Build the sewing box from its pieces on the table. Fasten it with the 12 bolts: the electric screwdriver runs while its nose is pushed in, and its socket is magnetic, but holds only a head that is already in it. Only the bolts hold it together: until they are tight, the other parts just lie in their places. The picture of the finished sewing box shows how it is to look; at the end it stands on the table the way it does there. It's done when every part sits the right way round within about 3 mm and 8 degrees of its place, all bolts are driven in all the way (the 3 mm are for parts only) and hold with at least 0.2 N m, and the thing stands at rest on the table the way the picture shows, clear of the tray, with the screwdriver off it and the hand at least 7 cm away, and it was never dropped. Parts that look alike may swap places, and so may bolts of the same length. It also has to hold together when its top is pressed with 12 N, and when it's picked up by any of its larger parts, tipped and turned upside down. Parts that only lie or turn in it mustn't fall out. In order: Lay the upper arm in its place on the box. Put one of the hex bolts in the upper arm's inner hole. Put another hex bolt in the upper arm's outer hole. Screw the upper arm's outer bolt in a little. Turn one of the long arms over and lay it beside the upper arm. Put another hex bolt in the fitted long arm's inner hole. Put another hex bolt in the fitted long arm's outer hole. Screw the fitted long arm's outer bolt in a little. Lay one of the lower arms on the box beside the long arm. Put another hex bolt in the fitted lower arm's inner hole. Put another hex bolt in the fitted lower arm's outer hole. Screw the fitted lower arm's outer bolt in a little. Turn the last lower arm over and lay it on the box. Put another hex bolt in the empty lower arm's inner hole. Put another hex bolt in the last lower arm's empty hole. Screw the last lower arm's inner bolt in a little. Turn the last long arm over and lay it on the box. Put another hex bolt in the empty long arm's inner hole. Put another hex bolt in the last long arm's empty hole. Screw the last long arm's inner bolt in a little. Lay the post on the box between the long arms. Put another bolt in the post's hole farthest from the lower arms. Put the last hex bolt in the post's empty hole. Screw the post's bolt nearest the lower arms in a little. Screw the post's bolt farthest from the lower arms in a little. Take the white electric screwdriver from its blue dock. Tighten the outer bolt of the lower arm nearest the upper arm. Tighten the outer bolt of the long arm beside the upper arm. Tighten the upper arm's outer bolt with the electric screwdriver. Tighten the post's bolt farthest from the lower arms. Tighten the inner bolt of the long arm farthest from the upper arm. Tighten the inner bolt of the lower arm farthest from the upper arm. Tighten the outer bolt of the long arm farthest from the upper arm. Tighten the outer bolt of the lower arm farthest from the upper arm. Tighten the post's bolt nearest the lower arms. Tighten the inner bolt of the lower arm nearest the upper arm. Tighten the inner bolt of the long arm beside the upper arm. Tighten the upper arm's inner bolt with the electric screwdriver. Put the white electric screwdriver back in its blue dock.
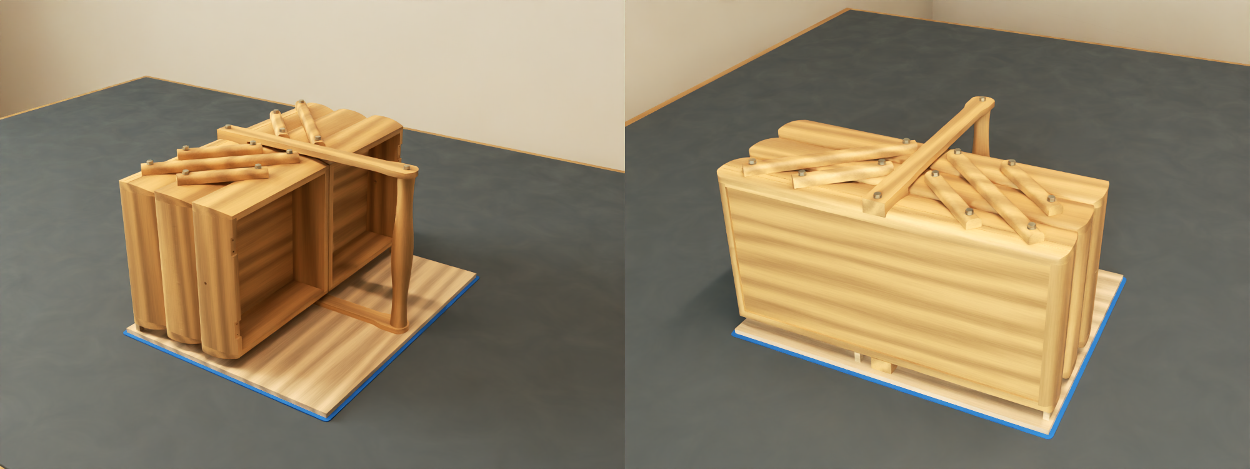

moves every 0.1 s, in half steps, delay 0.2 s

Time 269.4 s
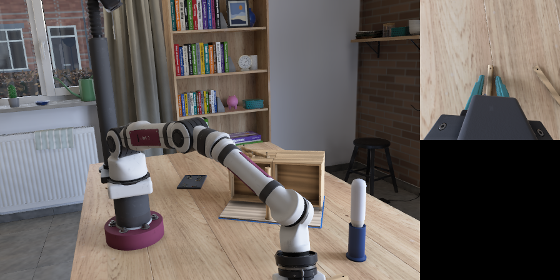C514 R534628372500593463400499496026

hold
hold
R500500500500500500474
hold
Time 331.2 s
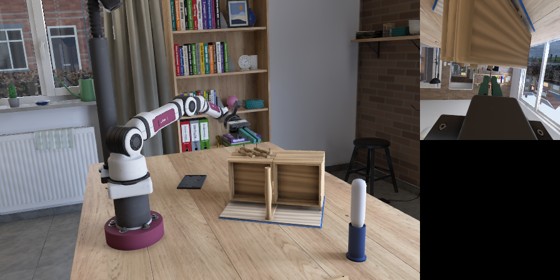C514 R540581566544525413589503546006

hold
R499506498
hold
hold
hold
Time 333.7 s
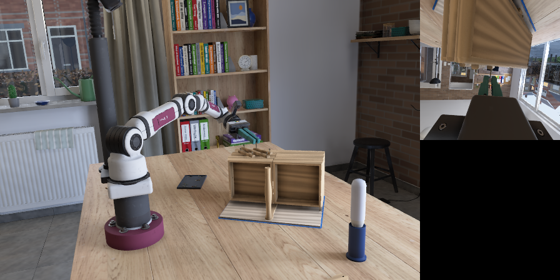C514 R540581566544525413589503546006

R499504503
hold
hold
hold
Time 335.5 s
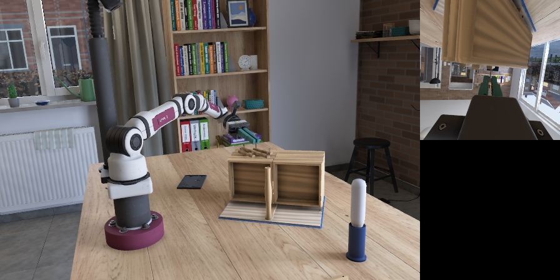C514 R539581566544525413589503546006

R504502505
R502500506
R498500507
R497502503
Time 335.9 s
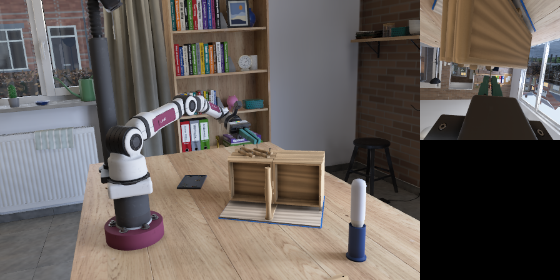C514 R540581566543524413589503545006

R499502496
hold
R499502498
hold
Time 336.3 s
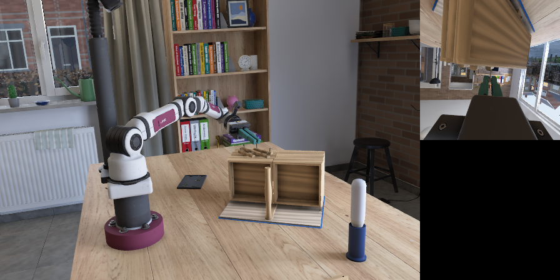C514 R540581566544524413589503546006

hold
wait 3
R502502499
R503504501
R503504501
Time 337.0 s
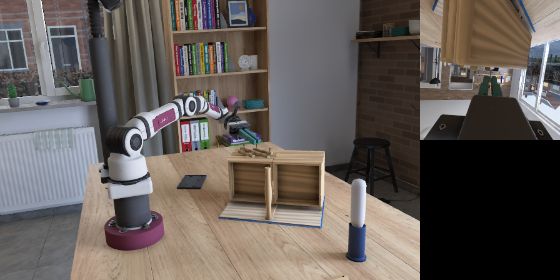C514 R540582566544525413589503546006

R503504501
R503504501
R503506501
R501506502
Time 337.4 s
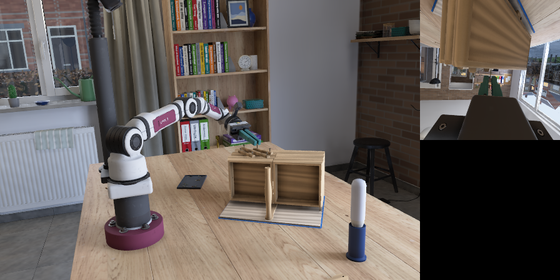C514 R541583566544525413589503546006

R500504500
hold
hold
R501502502
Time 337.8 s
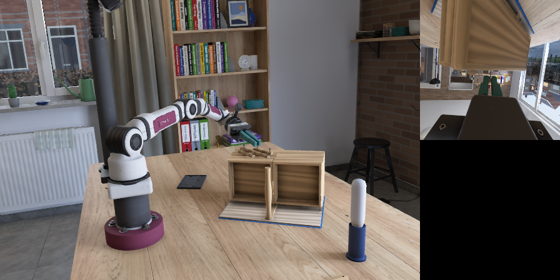C514 R541583566544525413589503546006

hold
R502502499
hold
R499502498
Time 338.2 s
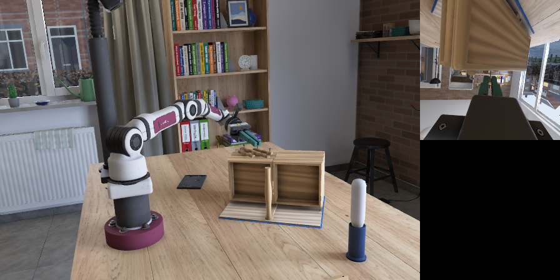C514 R541584567544524413589503545006

hold
R499500498
hold
R500502500
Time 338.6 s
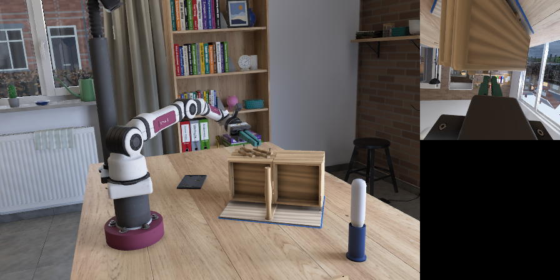C514 R541584566544524414589503546006

hold
hold
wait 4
R500500500500500500514
R499500498500500500506
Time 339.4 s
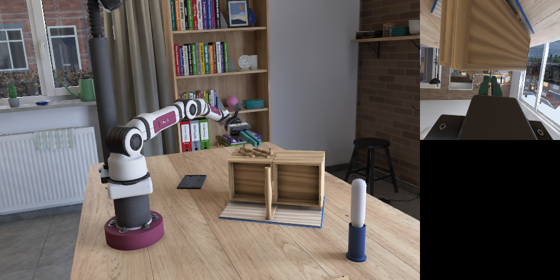C514 R541584566544524413589503546006

R499498498
hold
R501496502
R501494502
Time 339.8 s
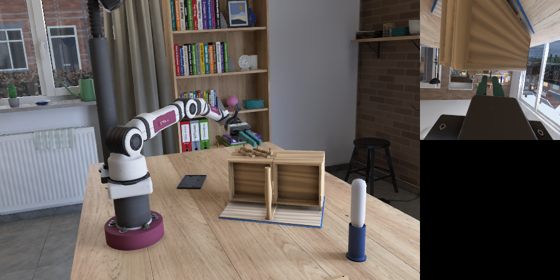C514 R541583566544524413589503546012

R500490500501500502500
R500480500500500506500
R499478503503498514500
R499486503507494523500
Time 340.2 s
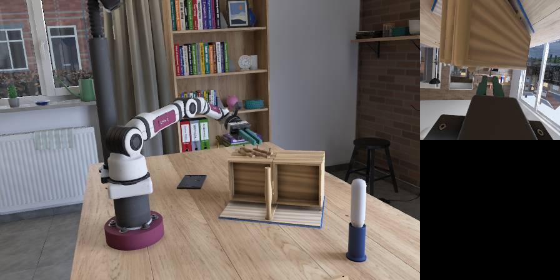C514 R541582566543525413589504546012

R500494500510492531500
R499496498511492534500
R500496500513492534514
R500498500515492533500
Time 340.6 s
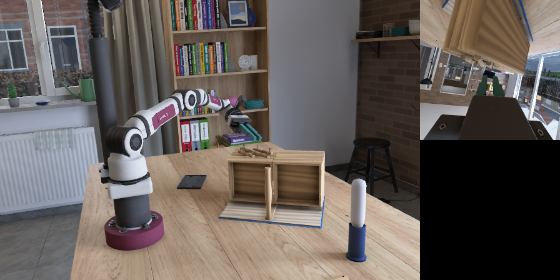C514 R541579567542535416586515549012

R500498500519490531500
R501498502521490531500
R499500503521490531500
R501500502522490528500
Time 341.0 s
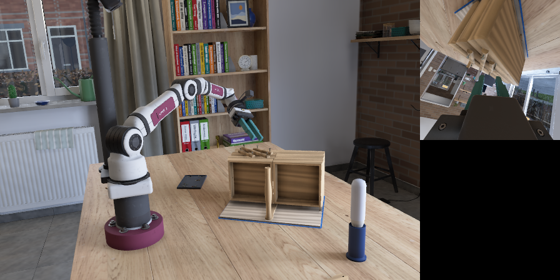C514 R541578566536556425576530558026

R500498500525490527500
R500498500527490526500
R500498500527492524500
R501498502528492523500
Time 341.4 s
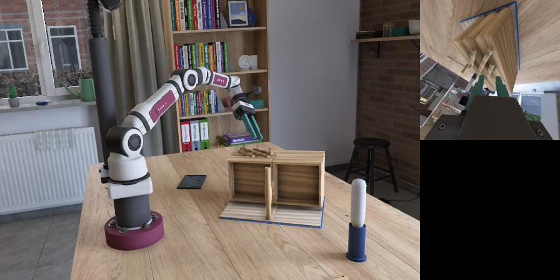C514 R541578567527574438564534569026

R501500502530492523500
R501500502531494520500
R500500500533496517500
R498500501534496517500
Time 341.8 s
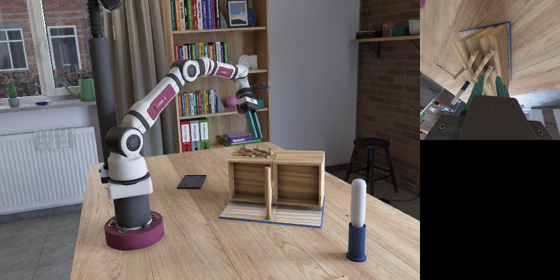C514 R541578567518587454555529578026

R498500501534498515500
R500502500533500513500
R501502502532502511500
R500500500530502510500
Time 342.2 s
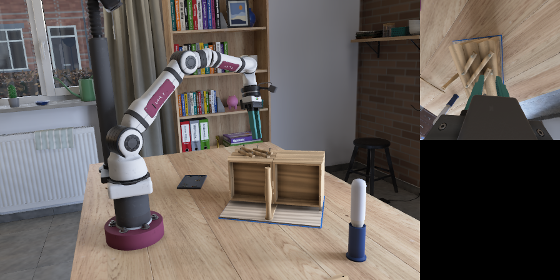C514 R540578567508597477550516585026

R500504500522502506500
R500510500514502503500
R500512500507480502500
R499506498503442501500
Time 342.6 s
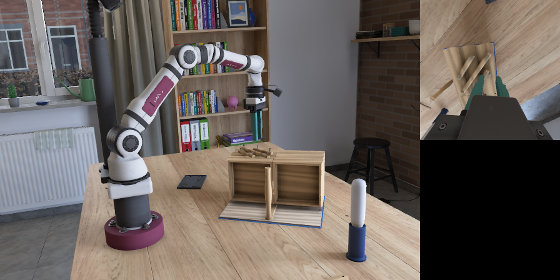C514 R541579567501600497551502586026

R499502498500436500500
R500500500500464500500
hold
hold
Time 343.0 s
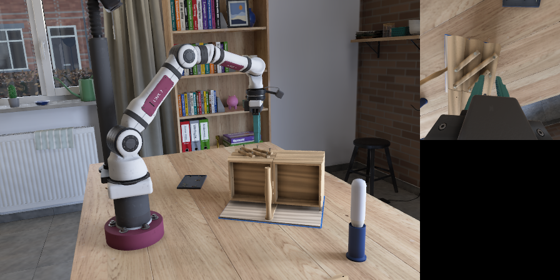C514 R541581567501600501520499598026

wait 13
R500502500500500500489
R500510500500498500500
R498520501
R500520500500496500500
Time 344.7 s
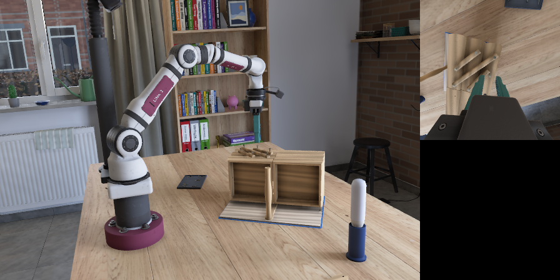C514 R541581567500600501519499598026

R500516500
R500510500
R501506502
hold
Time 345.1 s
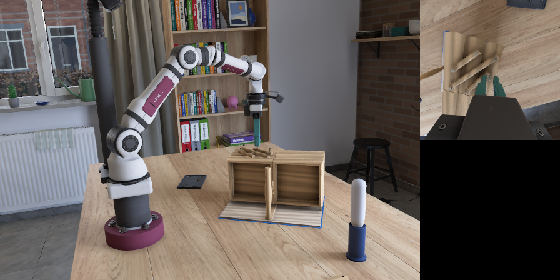C514 R541585567500600501517499599015

hold
R500500500500500500492
hold
hold
hold
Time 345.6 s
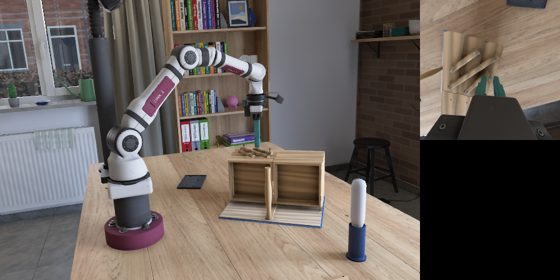C514 R541585567500600501517499599015

R500500500500500500497
R500502500
R500504500
hold
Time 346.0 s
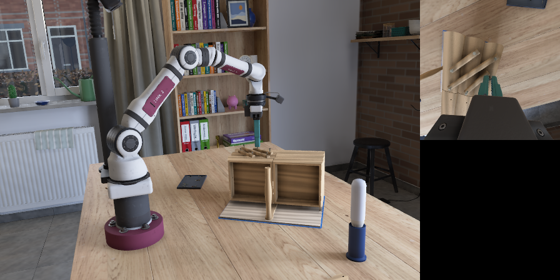C514 R541585567500600501517499599006

R500506500
R500506500500526500500
R500506500500570500500
R500506500500600500500
R499504498501610502500
R499504498501612502500
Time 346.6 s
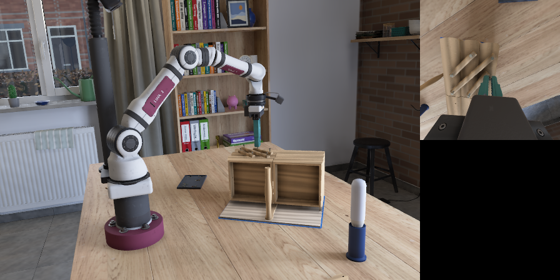C514 R541585567501600501538499592006

R498504501499612503500
R498504501498612501500
R498504501500612500500
R498504501501612502500
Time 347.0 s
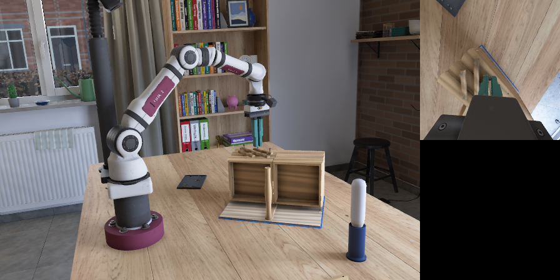C514 R541585567501600500593499537006

R499504503501612502500
R499504503501612502500
R499504503501612502500
R499504503503612501500
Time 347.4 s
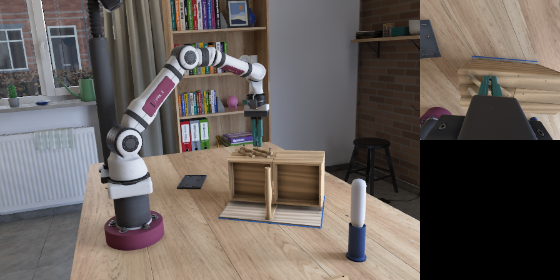C514 R541585568501600499591499458006

R499504503502610499500
R501504502500610500500
R501506502500612500500
R502504499502612499500
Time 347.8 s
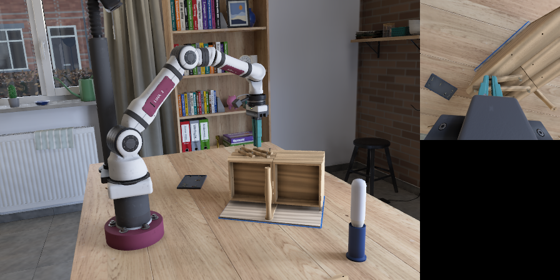C514 R541586568500600499532499405006

R500504500502612499500
R499504498500612500500
R499502498501612502500
R499502498501612502507
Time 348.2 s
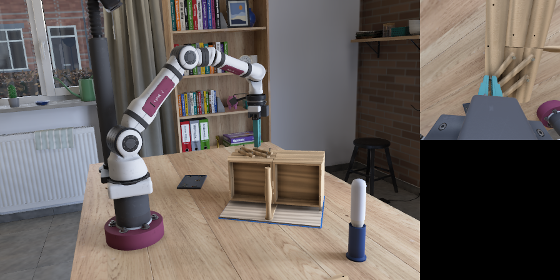C514 R541586568500600499454499411006

R500502500500612500500
R500504500500610500500
R500504500500610500500
R500504500500610500500
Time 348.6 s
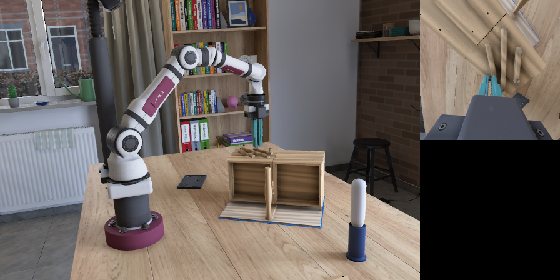C514 R541586567499600500404499472006

R499502498500612500500
R499502498500612500500
R498502501500610500515
R498502501498582501506
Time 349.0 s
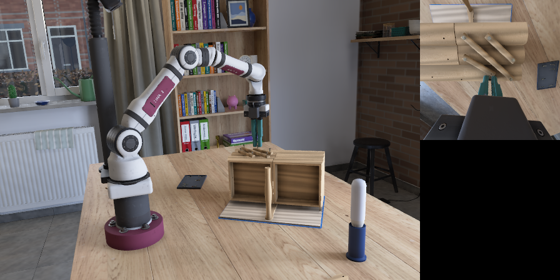C514 R541586567500600501414499550006

R500502500500538500500
R500500500500510500500
hold
R500498500
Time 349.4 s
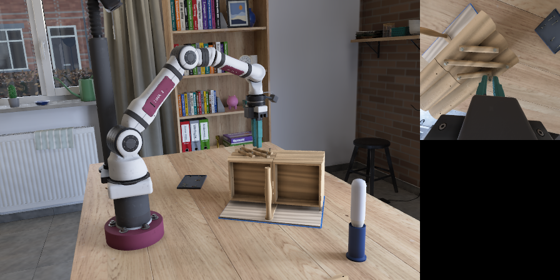C514 R541586567500600501455500589012

R502496499
R502496499500472500500
R500498500500430500500
R498498501500402500500
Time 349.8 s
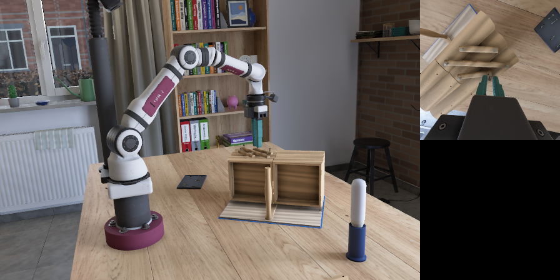C514 R541586567500600500455500589012

R498498501500394500500
R500500500500394500500
R500500500500394500500
R500500500500394500500
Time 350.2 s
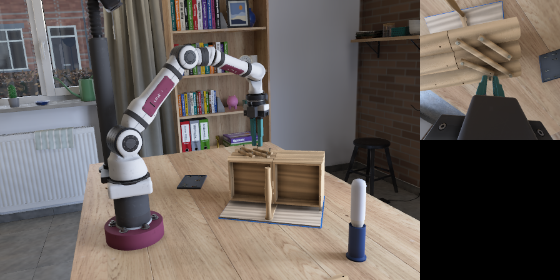C514 R541585567500600500412500547012

R500500500500392500500
R500500500500392500500
R500500500500394500500
R502500499500394500500
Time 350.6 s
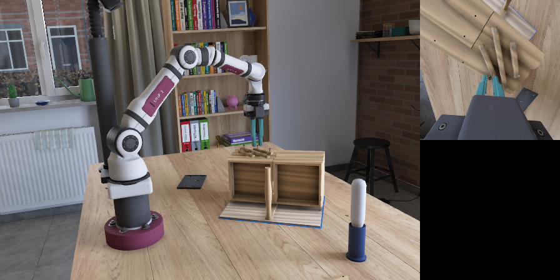C514 R541585567499600500404500471012

R502500499500392500500
R500500500500392500500
R500500500500394500500
R500500500497394499500
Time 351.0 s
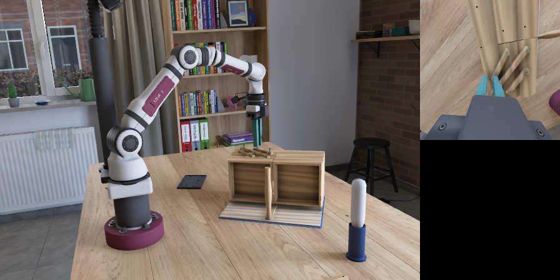C514 R541585568499600500453500412012

R500500500499394498500
R498500501500420500500
R499500498500462500500
hold
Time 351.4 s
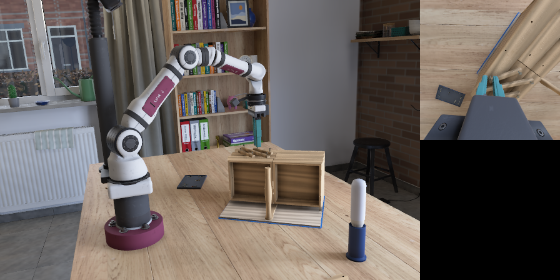C514 R541585568500600499529499404012

R500500500500500500494
hold
hold
hold
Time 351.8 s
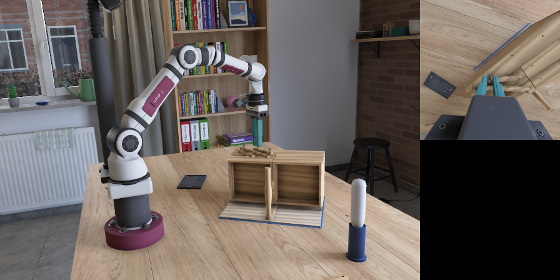C514 R541585568500600500545499411012

hold
R500502500
R500504500
R501506502500524500500
R501506502500564500500
R500506500500594500500
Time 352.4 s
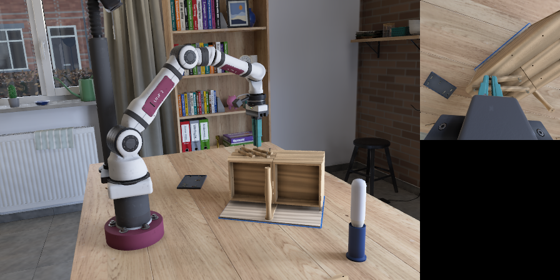C514 R541585568500600500544499410006

R500506500500602500500
R500506500501604502500
R500504500501604502500
R500504500500604500500
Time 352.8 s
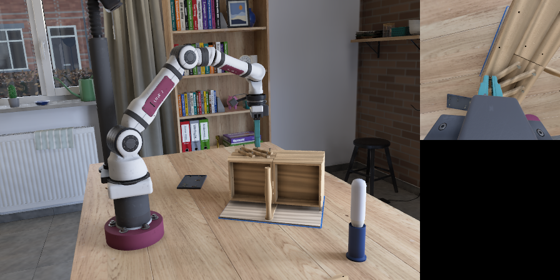C514 R541586568500600499488499401006

R500504500500604500500
R500504500500578500500
R500504500500538500500
hold
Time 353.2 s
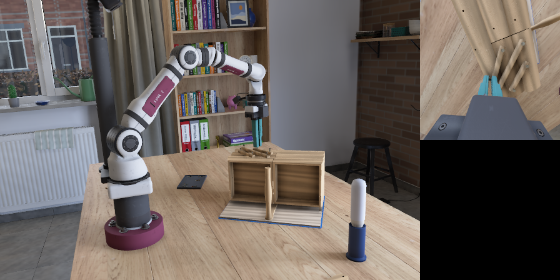C514 R541586568499600499424499435006

hold
hold
hold
hold
